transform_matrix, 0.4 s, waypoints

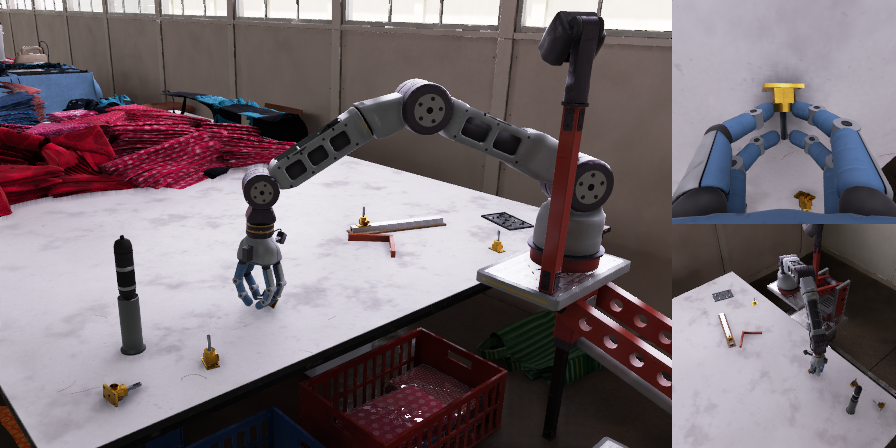R 658 648 35, 0 4 -100, -94 -33 -1, 18, tips 18 -17 146, 18 16 146, -18 13 145, -18 -13 145. Base. Camera -362 1336 635, 70 -63 -33, -66 -75 2
matrix: 0.331 -0.943 -0.002 0.658 -0.943 -0.331 0.043 0.648 -0.041 -0.012 -0.999 0.035; gripper: 0.018; thumb: 0.018 -0.017 0.146; index: 0.018 0.016 0.146; middle: -0.018 0.013 0.145; ring: -0.018 -0.013 0.145
base: 0.000 0.000 0.000

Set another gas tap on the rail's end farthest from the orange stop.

matrix: 0.331 -0.943 -0.002 0.659 -0.942 -0.331 0.055 0.646 -0.053 -0.016 -0.998 0.037; gripper: 0.003; thumb: 0.018 -0.012 0.144; index: 0.018 0.008 0.144; middle: -0.018 0.009 0.144; ring: -0.018 -0.009 0.143
